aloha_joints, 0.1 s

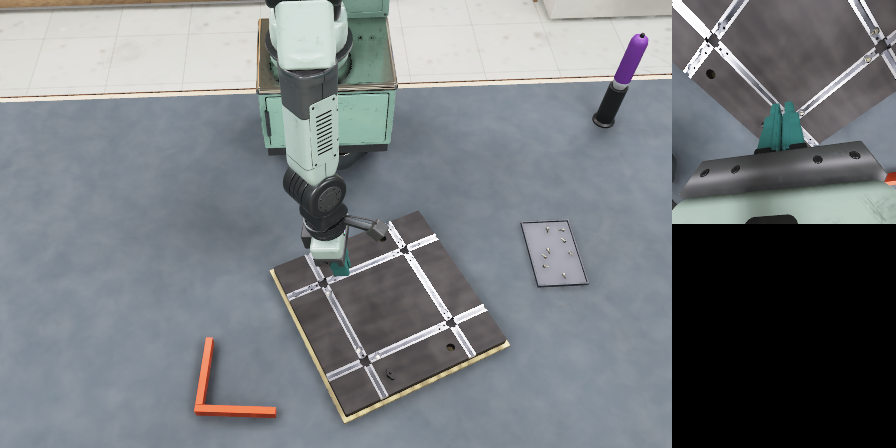R joints 1 45 1 126 54 12 46, 380 11 76, 3 19 -98, 99 -17 0, 5. Camera 1001 -31 1071, -58 3 -81, 5 100 0
[0.020, 0.793, 0.020, 2.196, 0.950, 0.211, 0.799, 0.06]

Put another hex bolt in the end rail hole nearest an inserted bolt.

[-0.122, 0.831, -0.165, 2.152, 0.902, 0.241, 0.914, 0.07]
